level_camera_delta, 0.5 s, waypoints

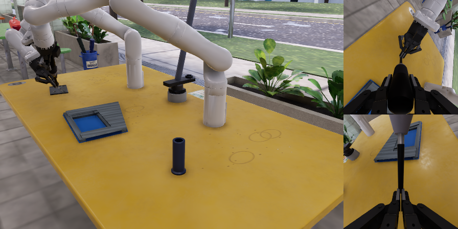R -588 430 1417, 66 67 -34, -69 36 -63, 2. L -534 294 1278, -20 74 64, 25 -59 77, 37. Camera 536, 0 39 92, 100 0 0

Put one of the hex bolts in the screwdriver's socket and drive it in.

R500500499500500500515 L500500500500500500463
